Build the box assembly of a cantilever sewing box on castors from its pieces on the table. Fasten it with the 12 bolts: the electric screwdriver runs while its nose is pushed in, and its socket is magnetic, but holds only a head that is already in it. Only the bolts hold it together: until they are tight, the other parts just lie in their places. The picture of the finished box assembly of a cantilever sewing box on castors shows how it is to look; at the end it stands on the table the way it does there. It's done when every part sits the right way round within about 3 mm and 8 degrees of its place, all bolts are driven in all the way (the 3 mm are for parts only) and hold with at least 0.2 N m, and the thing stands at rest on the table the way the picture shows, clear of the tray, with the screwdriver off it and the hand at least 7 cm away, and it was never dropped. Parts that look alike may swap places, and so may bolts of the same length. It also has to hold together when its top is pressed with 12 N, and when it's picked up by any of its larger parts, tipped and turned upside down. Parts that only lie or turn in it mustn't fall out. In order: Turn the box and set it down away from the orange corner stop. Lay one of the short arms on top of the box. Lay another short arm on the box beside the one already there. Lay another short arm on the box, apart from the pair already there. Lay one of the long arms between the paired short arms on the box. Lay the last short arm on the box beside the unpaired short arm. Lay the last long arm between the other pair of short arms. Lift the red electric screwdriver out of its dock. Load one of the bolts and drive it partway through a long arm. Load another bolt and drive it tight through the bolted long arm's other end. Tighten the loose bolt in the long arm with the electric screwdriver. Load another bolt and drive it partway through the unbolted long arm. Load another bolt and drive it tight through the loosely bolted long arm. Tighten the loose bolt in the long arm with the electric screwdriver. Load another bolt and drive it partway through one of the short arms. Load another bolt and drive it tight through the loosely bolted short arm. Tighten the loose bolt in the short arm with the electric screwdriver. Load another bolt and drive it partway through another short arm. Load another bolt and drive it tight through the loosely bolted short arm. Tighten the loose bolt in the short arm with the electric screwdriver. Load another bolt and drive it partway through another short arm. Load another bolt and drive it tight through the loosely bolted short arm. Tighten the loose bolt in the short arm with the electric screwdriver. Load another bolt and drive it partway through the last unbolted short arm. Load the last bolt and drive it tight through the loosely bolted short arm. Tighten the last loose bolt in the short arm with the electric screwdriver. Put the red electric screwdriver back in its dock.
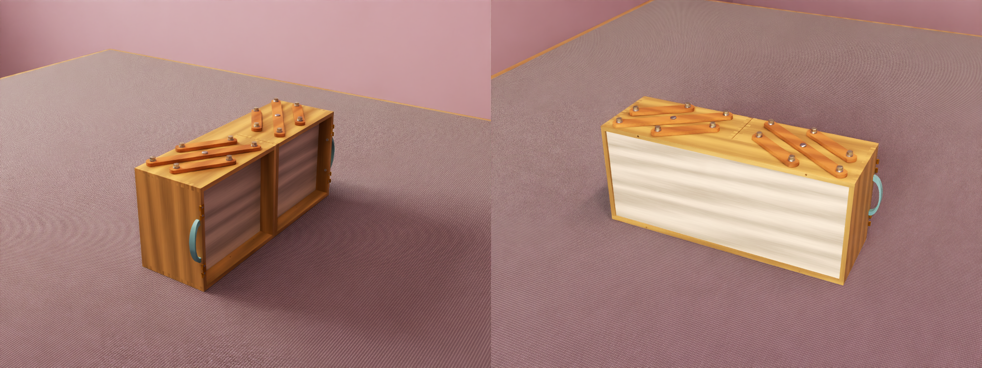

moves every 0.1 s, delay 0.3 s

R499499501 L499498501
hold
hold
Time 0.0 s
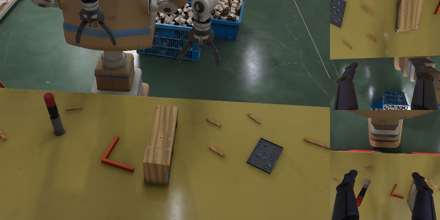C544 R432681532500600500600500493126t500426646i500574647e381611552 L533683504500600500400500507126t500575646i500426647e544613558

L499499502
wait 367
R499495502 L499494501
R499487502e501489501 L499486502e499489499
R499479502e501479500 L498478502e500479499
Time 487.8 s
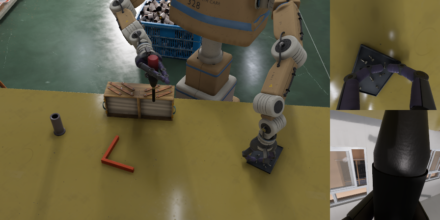C544 R495666453527501404596500527000t500523643i500530658e457667575 L590752439501600509400500507007t500513630i500488630e606655480

Rt502538459i498439478 Lt500496501i500504501
Rt502538461i498439478
Rt502538459i498439478 Lt500496501i500504501
Rt502538461i498439478 L501498503t500496500i500505500
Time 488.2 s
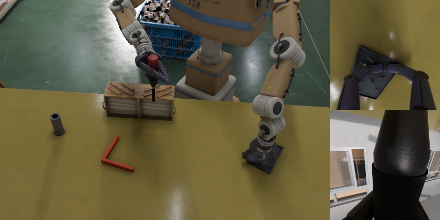C544 R495666453527501404596500527000t500523643i500530658e457667575 L590754439501600509400500508007t500512629i500489630e605656480

Rt502538459i498439478
Rt502538461i498439478 Lt500500499i500502499
Rt502538459i498439478 Li500502498
Rt502538461i498439478
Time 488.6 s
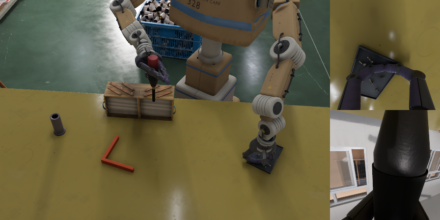C544 R495666453527501404596500527000t500523643i500530658e457667575 L590754439501600509400500508000t500507630i500493631e605656480

Rt502538459i498439478 L501497504t500498499i500503499
Rt502538461i498439478
Rt502538459i498439478 L500497503
Rt502538461i498439478 L500498503
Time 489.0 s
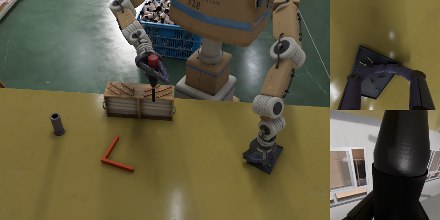C544 R495666453527501404596500527000t500523643i500530658e457667575 L590754439501600509400500508000t500508629i500494630e605656480

Rt502538459i498439478
Rt502538461i498439478
Rt502538459i498439478
Rt502538461i498439478 Le499495499
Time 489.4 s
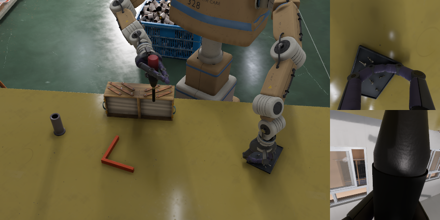C544 R495666453527501404596500527000t500523643i500530658e457667575 L590754439501600509400500508000t500508630i500494630e605656480

Rt502538459i498439478
Rt502538461i498439478
Rt502538459i498439478
Rt502538461i498439478 L500497503
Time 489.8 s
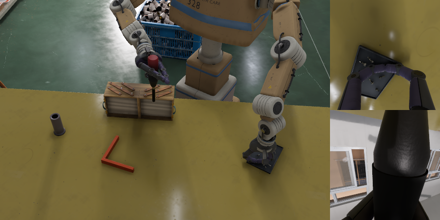C544 R495666453527501404596500527000t500523643i500530658e457667575 L590754439501600509400500508000t500508630i500494630e606655480

Rt502538459i498439478 L500495503
Rt502538461i498439478 L500489503
Rt502538459i498439478 L501483503e501496499
Rt502538461i498439478 L501482502
